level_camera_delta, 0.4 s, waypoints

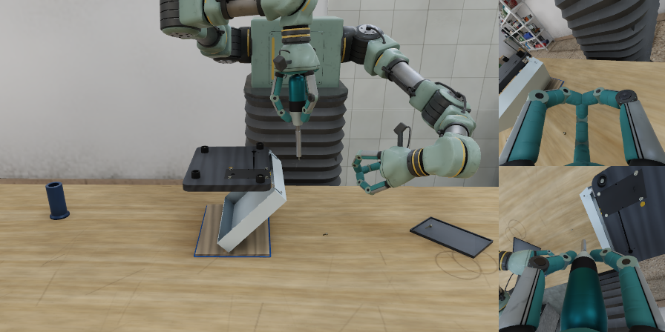R 105 235 887, 6 99 -11, -54 12 83, 23, tips 0 -17 146, 19 12 146, -16 9 146. L 256 393 941, -63 40 67, 73 0 69, 0, tips 0 7 132, 6 -3 132, -6 -3 131. Base. Camera 515, 0 37 93, 100 1 0

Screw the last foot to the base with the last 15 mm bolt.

R437485451506531502485t501526484i468480476m531483477 L544509481451523506505t500504501i503498501m497498501 B500500500
